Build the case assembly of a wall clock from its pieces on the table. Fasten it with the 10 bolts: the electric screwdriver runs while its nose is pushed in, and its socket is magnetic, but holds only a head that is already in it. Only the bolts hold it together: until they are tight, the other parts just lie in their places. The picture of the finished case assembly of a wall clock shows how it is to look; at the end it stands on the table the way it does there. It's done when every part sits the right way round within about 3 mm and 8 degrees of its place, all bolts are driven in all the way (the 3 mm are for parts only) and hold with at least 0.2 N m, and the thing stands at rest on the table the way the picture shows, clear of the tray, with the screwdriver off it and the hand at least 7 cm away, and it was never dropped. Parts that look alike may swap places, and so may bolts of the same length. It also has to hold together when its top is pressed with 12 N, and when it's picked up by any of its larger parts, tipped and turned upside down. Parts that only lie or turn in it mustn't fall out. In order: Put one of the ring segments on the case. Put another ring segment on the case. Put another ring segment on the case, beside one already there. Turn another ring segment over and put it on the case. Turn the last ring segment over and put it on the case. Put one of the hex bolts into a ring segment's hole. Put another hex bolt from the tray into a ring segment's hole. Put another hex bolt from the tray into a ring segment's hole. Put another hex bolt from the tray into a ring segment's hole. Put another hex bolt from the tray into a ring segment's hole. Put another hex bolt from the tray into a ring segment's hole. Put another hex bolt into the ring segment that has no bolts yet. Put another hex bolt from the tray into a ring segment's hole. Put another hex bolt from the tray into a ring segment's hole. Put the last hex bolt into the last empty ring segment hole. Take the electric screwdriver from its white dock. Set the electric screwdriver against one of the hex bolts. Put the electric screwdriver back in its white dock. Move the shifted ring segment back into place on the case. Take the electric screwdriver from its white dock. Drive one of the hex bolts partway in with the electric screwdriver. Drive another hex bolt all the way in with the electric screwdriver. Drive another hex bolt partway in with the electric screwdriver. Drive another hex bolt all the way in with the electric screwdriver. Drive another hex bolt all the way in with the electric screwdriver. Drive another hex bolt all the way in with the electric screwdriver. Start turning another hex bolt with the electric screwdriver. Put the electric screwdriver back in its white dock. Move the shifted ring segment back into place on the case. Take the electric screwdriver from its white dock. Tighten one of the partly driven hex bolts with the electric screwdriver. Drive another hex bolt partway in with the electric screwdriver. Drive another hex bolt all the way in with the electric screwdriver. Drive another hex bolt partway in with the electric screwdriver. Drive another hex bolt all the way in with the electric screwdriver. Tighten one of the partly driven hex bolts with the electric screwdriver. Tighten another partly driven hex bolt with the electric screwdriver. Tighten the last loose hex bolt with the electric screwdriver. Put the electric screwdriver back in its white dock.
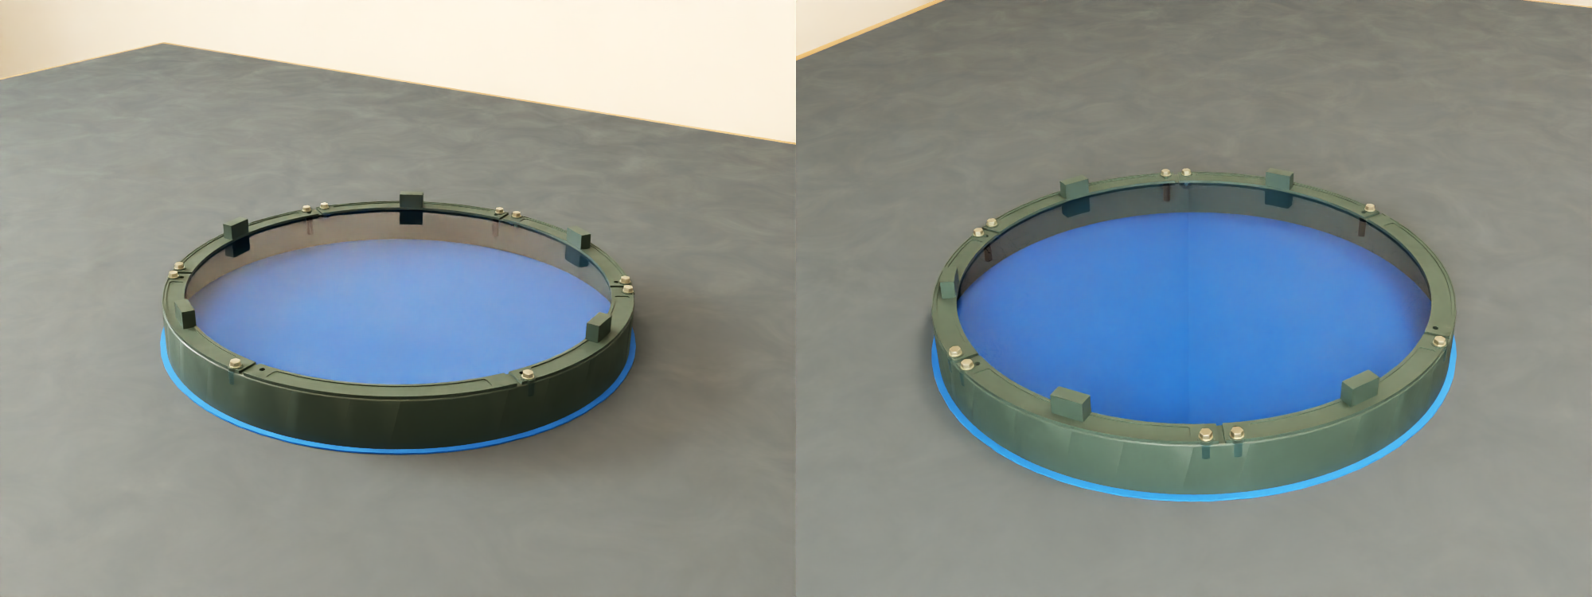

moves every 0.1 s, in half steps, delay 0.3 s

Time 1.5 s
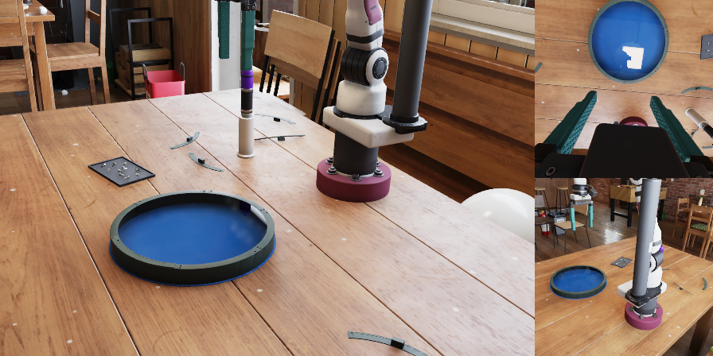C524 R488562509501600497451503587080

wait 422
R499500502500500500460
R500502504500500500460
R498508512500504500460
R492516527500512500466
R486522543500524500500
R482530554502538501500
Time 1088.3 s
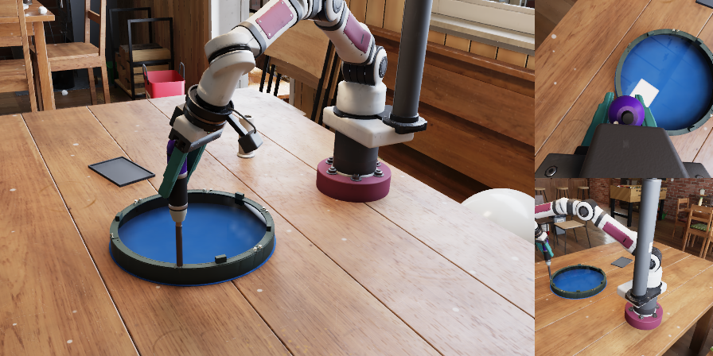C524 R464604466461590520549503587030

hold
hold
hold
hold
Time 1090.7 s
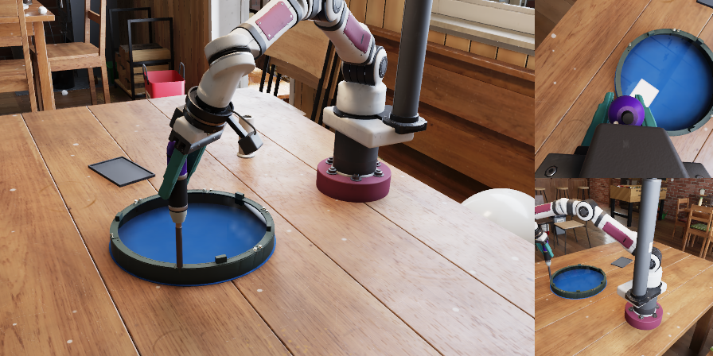C524 R464604466461590520549502587030

R501496503
hold
R500502500
R500506500
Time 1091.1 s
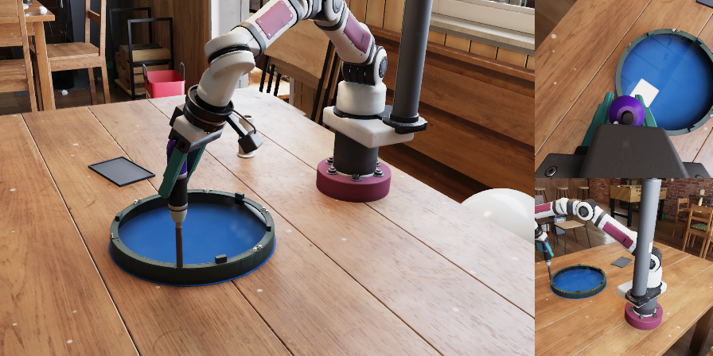C524 R464604466461590519549503587030

R502508501
R500508500
hold
hold
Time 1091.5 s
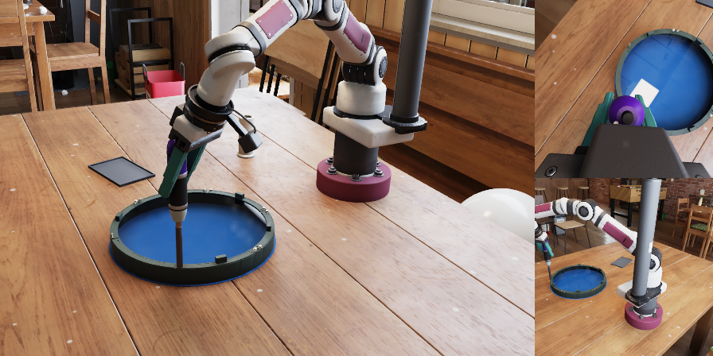C524 R464604466461590520549503587030

hold
hold
hold
hold
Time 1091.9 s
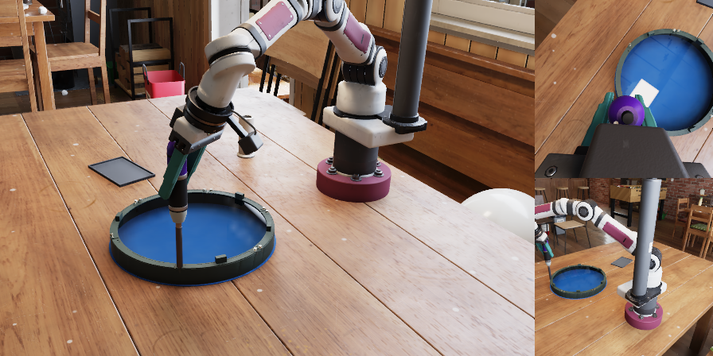C524 R464604466461590520549502587030

hold
hold
hold
hold
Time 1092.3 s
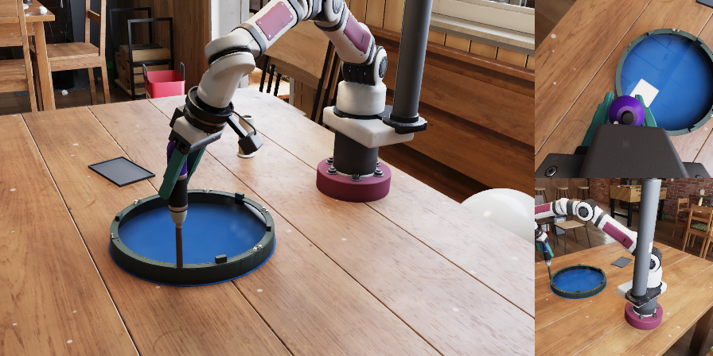C524 R464604466461590520549502587030

hold
hold
hold
hold
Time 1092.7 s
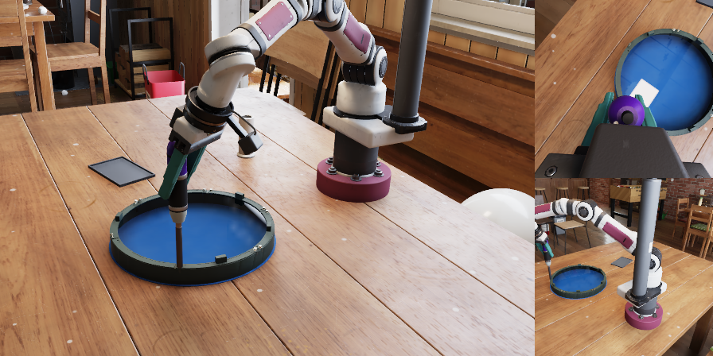C524 R464604466461590520549502587030

hold
R500504500
R500496500
R499484502
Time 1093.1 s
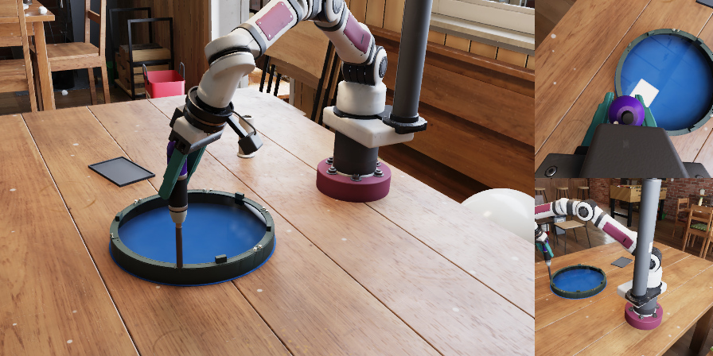C524 R464604466461590520549502587030

R495466504500498500500
R489450508500496500500
R476460514500494500500
R460474524501490498500
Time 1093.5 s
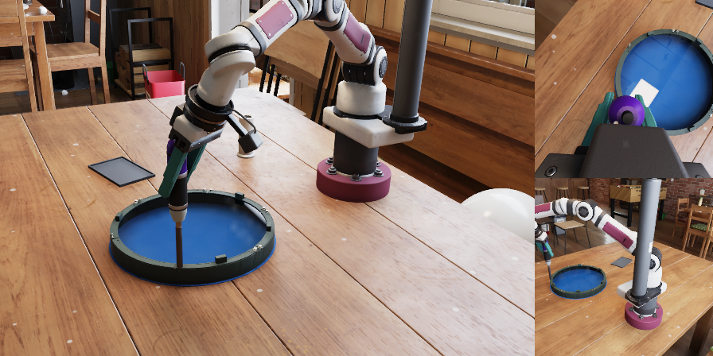C524 R464603466461590520549502587030

R444488536499488497500
R433496544498486499500
R424500548500482500500
R421498550500480500500
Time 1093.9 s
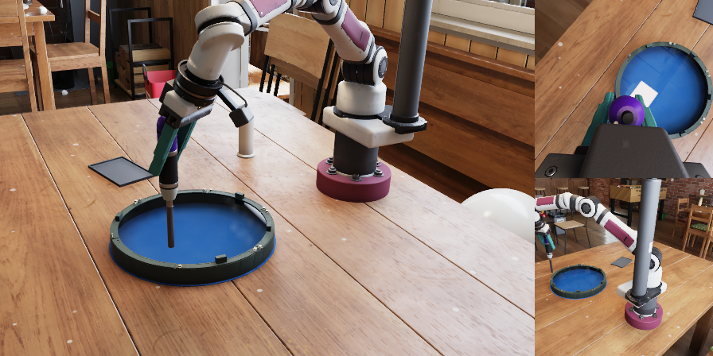C524 R459595469461590518545502589030

R420498552501480503500
R423500549500484504500
R434504542500488504500
R452508531501492503500
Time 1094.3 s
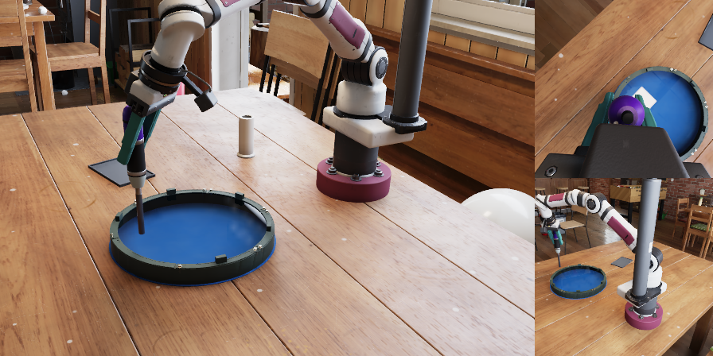C524 R443595479460591512533502594030

R474514518
R492516507
R499510502
R500504500
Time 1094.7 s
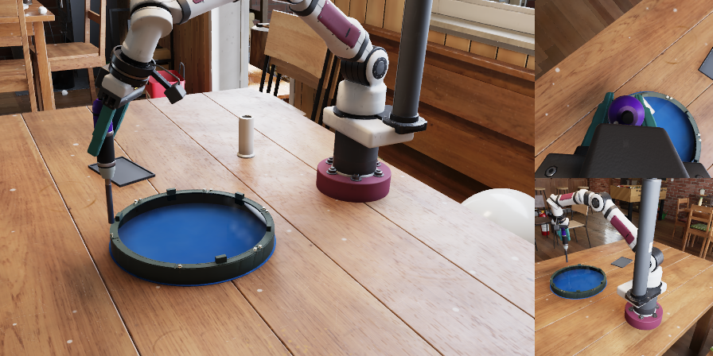C524 R429596489457590509524502597030

hold
hold
hold
hold
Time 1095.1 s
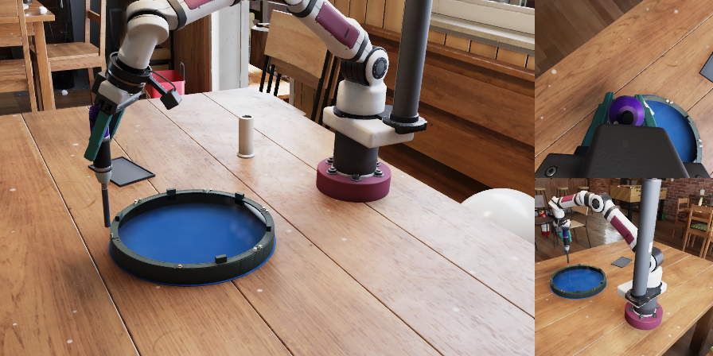C524 R428599490457590509524502597030

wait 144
R496500503499500497500
R492500502498500492500
R487504502496500486500
R485508503495500484500
R484510505494500485500
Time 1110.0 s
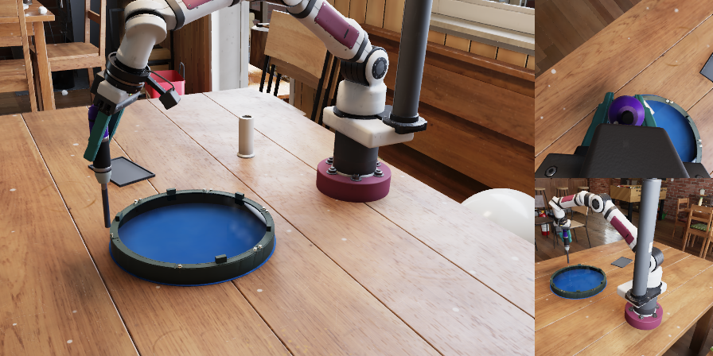C524 R428599490459591508524502597030

R487510502495500488500
R492508502498500492500
R496506500
R500506500498500499500
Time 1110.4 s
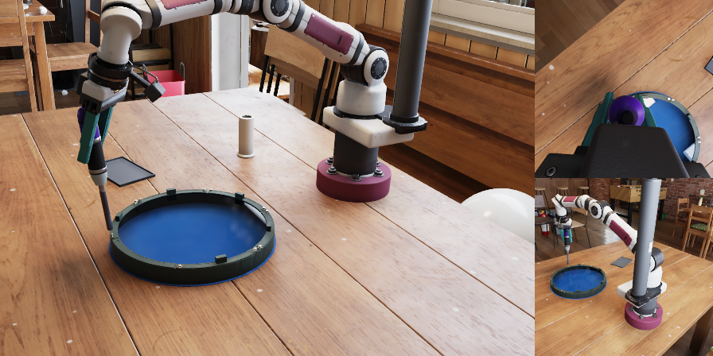C524 R425601491469595505524503597030

R500506500
R502508501
R503510499
R503508499501500498500
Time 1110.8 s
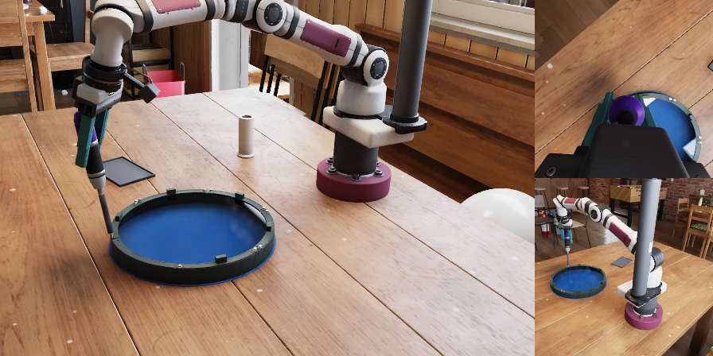C524 R424603491472596504524504597030

hold
hold
R500504500
hold
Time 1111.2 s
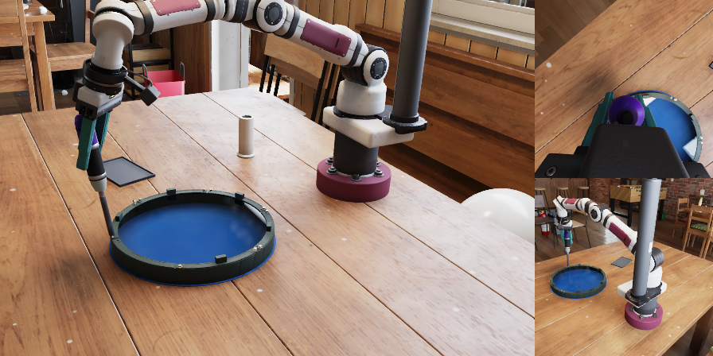C524 R424604491472596504524503597030

hold
R499500502
R497496501
hold
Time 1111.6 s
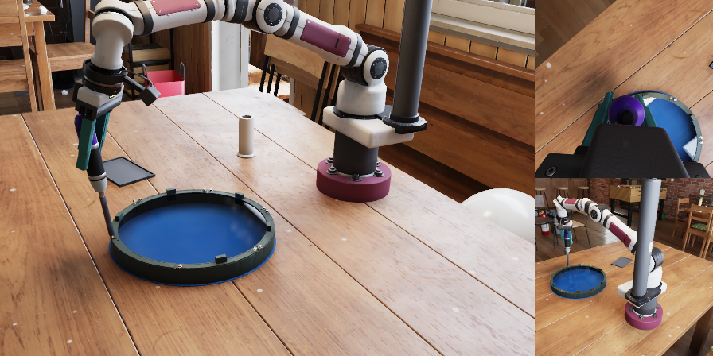C524 R424604491472596504524503597030

R499496502500500500500
hold
hold
hold
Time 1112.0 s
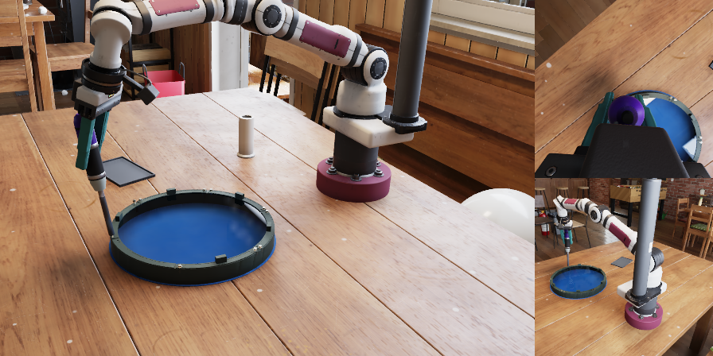C524 R424604491473596504524503597030

hold
hold
R501500498
R506500497501500503500
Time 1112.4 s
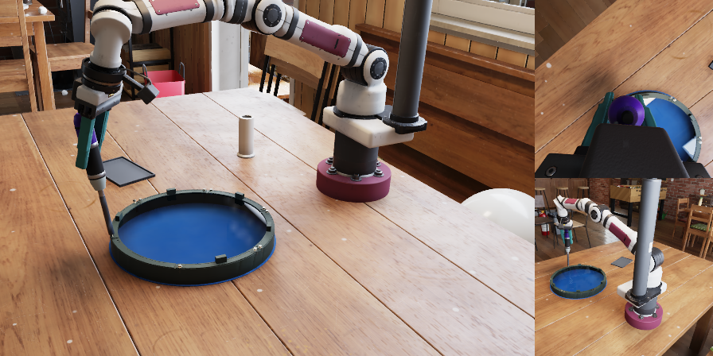C524 R424603491473596504524503597030

R511500497502500508500
R515496497505500512500
R518496496506500515500
R521498495506500515500
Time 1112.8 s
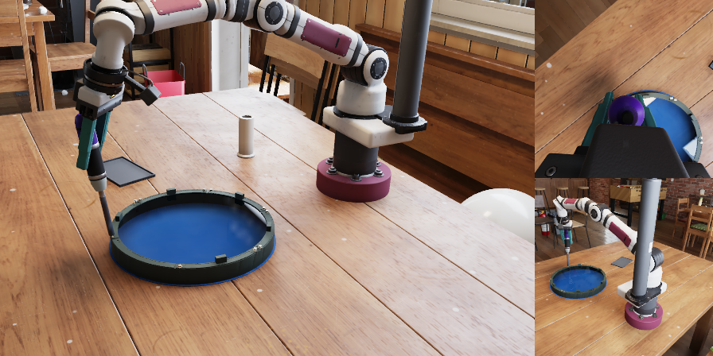C524 R425604490471596504524503597030

R518498496504500514500
R515500497503500511500
R511504497
R503506499501500503500
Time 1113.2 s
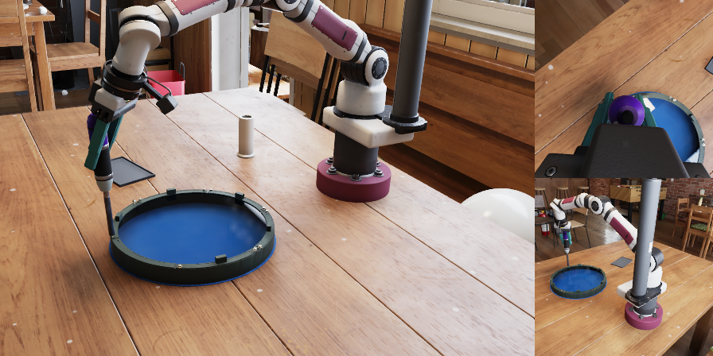C524 R429603489460592507524502597030

R500508500
R500508500
hold
hold
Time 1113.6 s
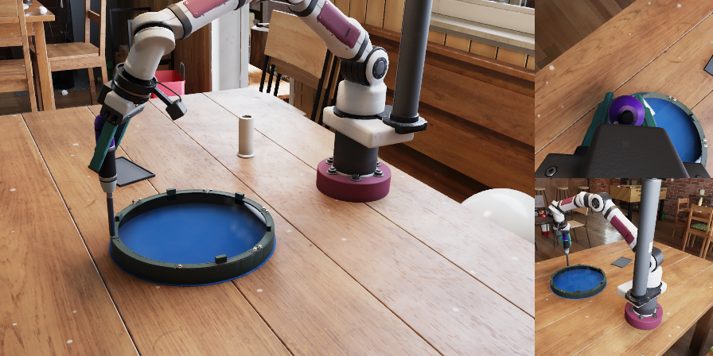C524 R430603489457590508523502597030

hold
hold
hold
R500508500
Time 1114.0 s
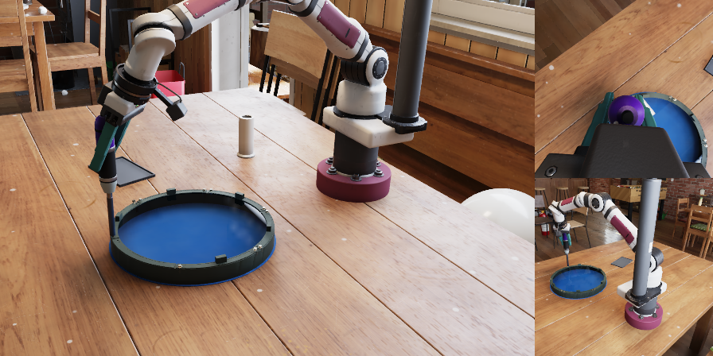C524 R430603489457590508523502597030

hold
hold
hold
hold
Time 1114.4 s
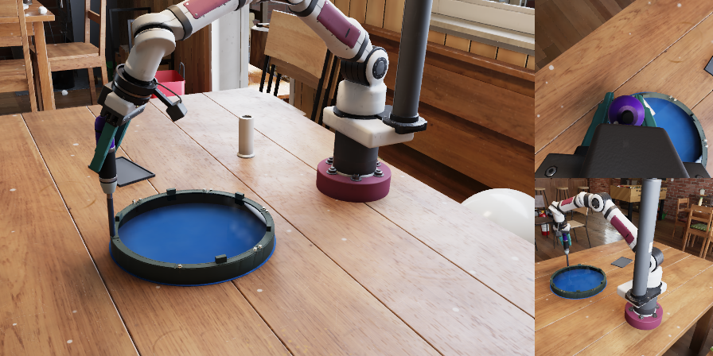C524 R430604489457590508523502597030

hold
hold
hold
hold
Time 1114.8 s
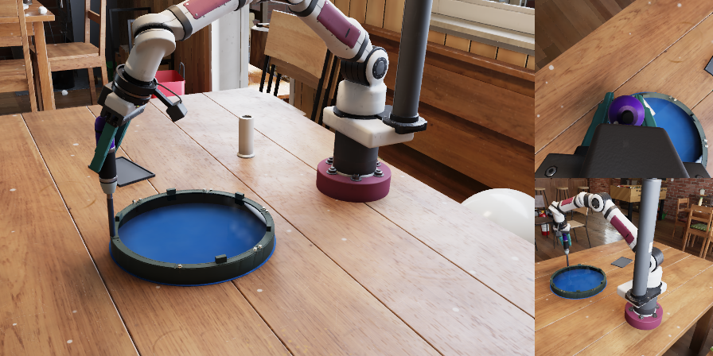C524 R430604489457590508523502597030

R500502500
R500496500
R500496500
hold
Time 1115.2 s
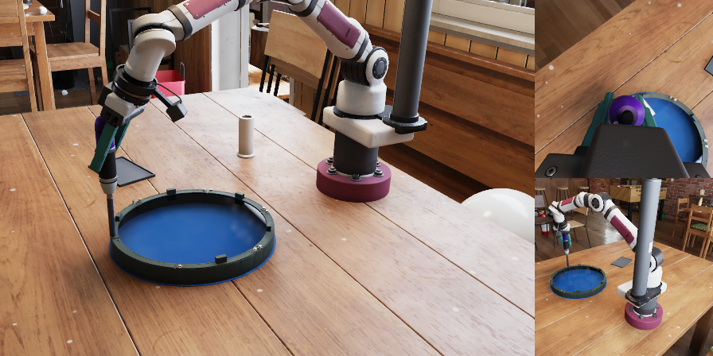C524 R430604489457590508523502597030

hold
hold
hold
hold
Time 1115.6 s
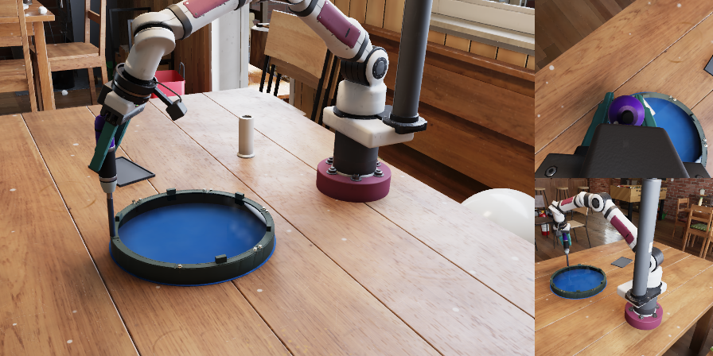C524 R430603489457590508523502597030

hold
hold
hold
hold
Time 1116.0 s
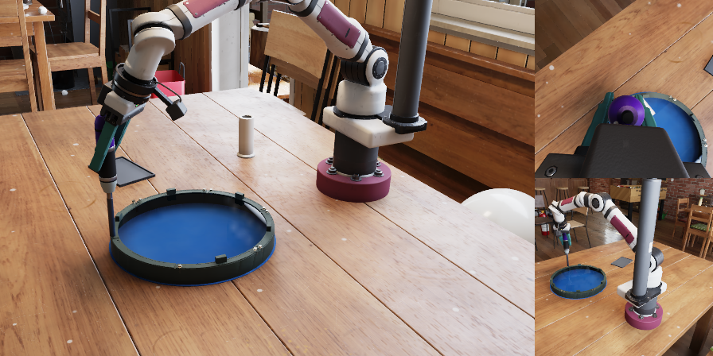C524 R430603489457590508523502597030

hold
hold
hold
hold
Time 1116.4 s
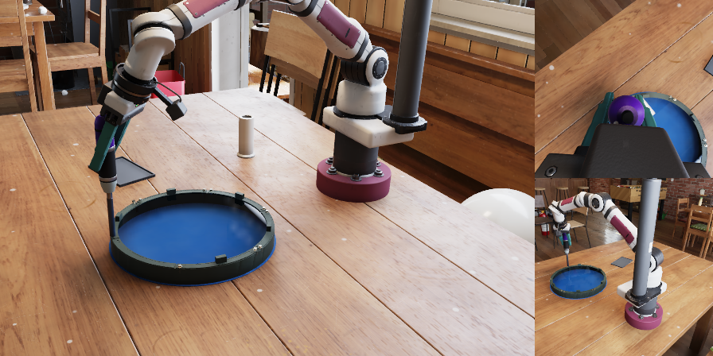C524 R430603489457590508523502597030

hold
hold
hold
hold
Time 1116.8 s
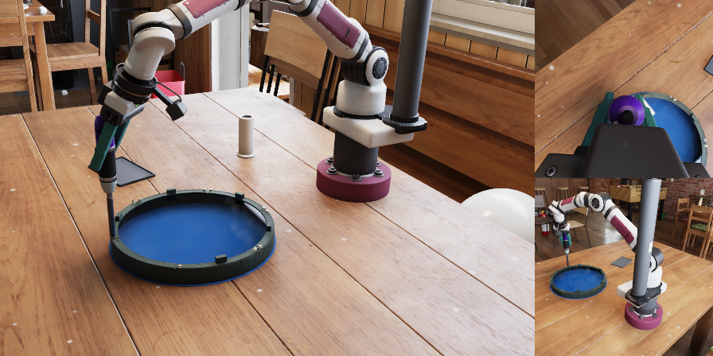C524 R430603489457590508523502597030

hold
hold
hold
R501486498
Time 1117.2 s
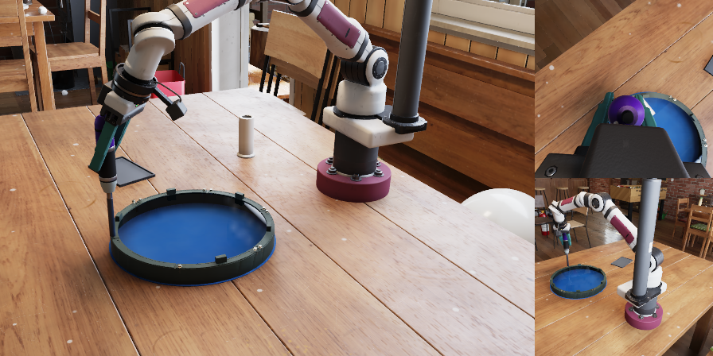C524 R430603489457590508523502597030

R501462498
R502452501
R502460505501496498500
R500474516501492498500
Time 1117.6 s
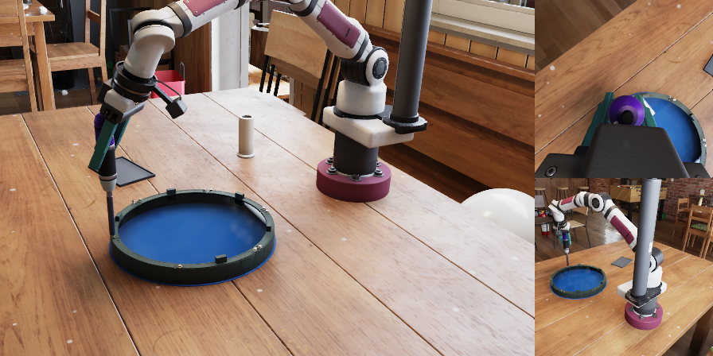C524 R430601489457590508523502597030

R502488530501490498500
R499496552501484498500
R500500572502474496500
R500502589501470498500
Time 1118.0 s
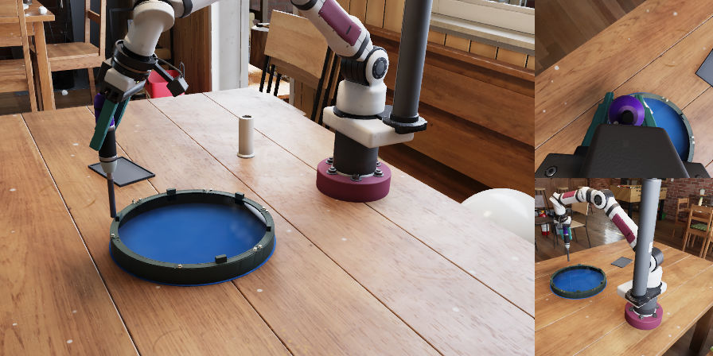C524 R431594491457590507519502598030

R502504597500470500500
R503506590500476500500
R505506575502484501500
R504510552502492501500
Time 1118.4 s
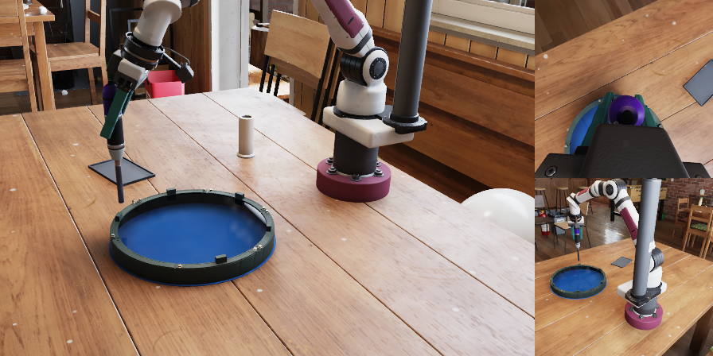C524 R431595507457590498500502600030

R504514527
R501514510500498500500
R501510503
hold
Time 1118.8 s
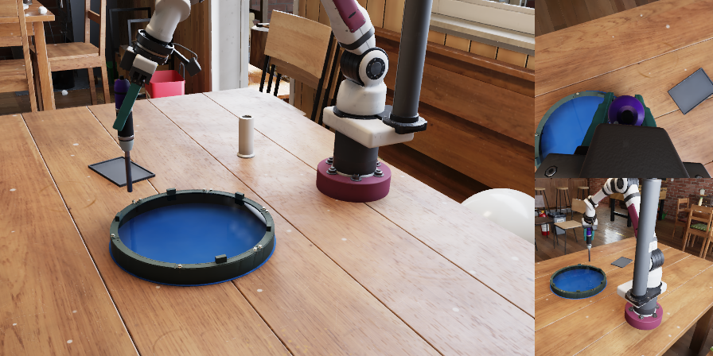C524 R432597522457590494489502599030

hold
R500498500
hold
hold
hold
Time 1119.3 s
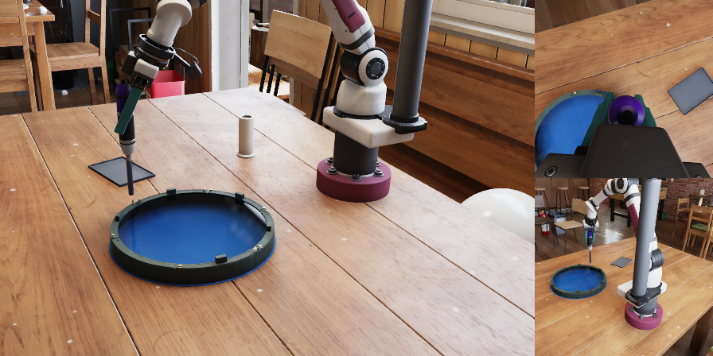C524 R432599522457590493488502599030

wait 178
R495500502499500497500
R489502503498500492500
R485504506496500486500
R482506508495500484500
R482508508494500485500
R485510506495500488500
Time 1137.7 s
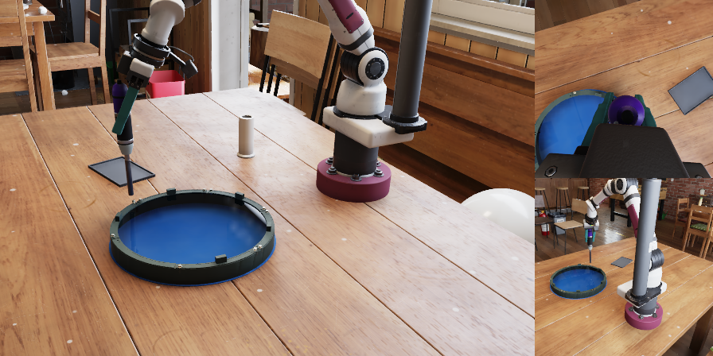C524 R430599523461592492489504599030

R492510502498500492500
R495508502497500496500
R499506502
R502506501
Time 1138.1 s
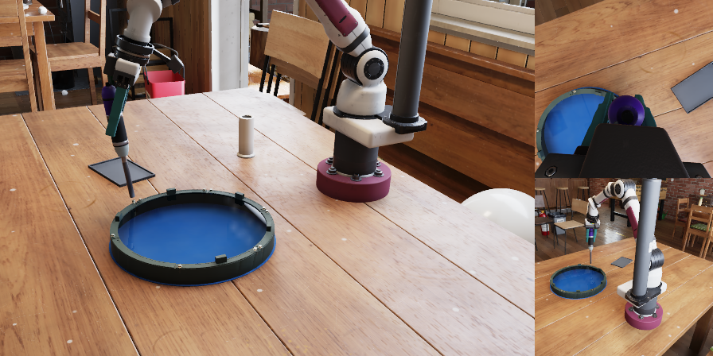C524 R427602524471595489489508599030

R503506499501500498500
R503508499
hold
R500508500
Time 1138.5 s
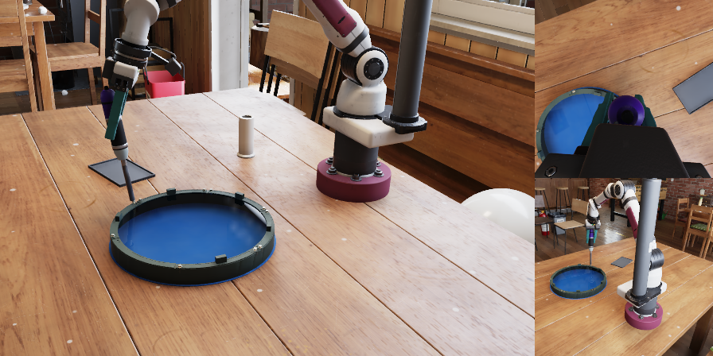C524 R427603524472595488489509599030

hold
hold
hold
hold
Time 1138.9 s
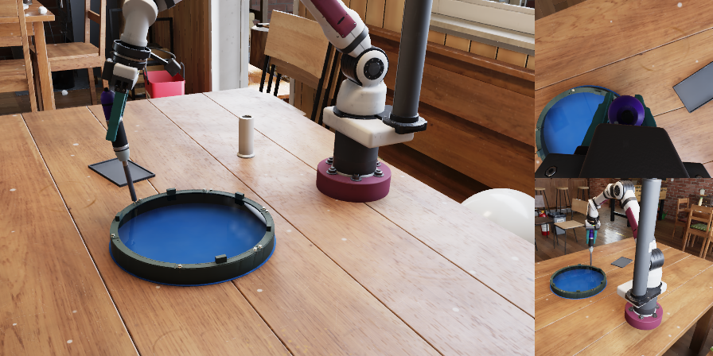C524 R427604524474596488489509599030

R498500499
R498498499
R498498499
hold
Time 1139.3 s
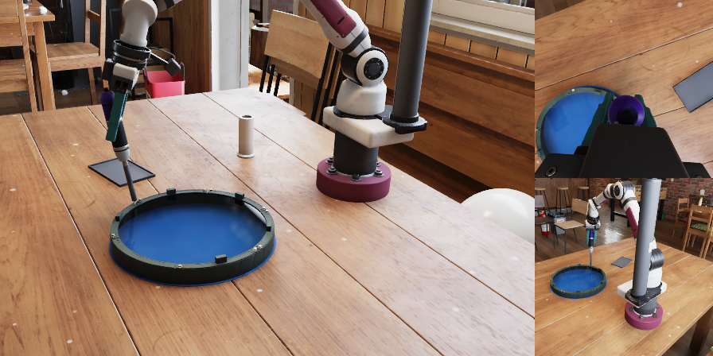C524 R427604524474596488489509599030

hold
hold
hold
hold
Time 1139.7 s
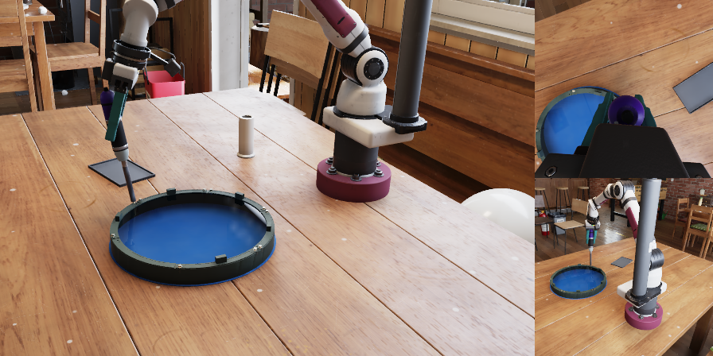C524 R427604524473596488489509599030

hold
R502498501501500503500
R504500500
R508500498503500506500
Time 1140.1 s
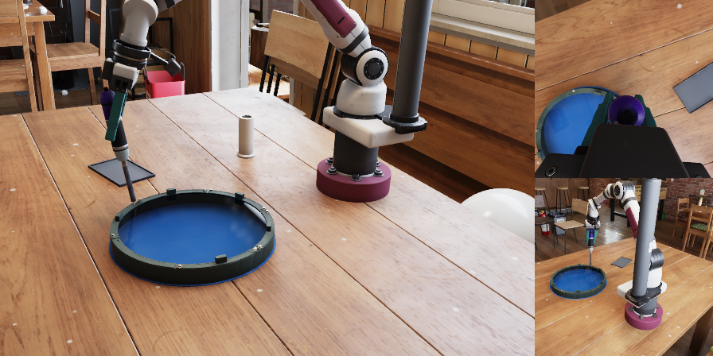C524 R427604524473596488489509599030

R514498496503500511500
R518496496506500515500
R519498494506500515500
R519498494504500514500
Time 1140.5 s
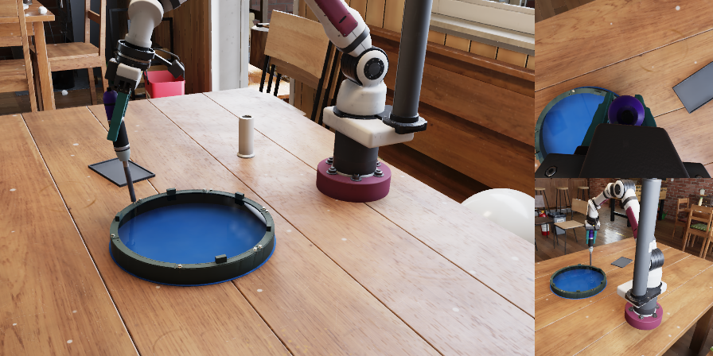C524 R428603524470595489489508599030

R517500493505500512500
R512502495502500508500
R506506497
R503508499
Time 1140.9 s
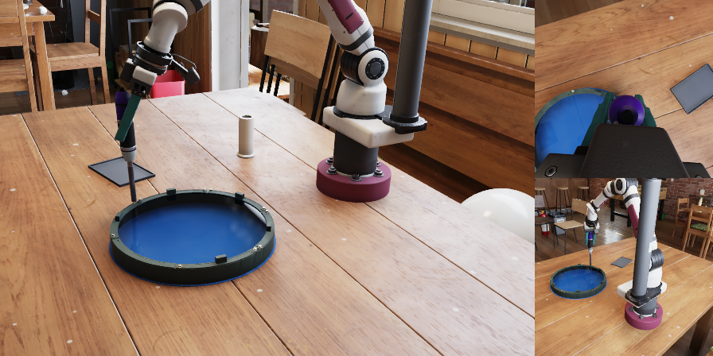C524 R432603523459591493489503599030

R500508500
hold
hold
hold
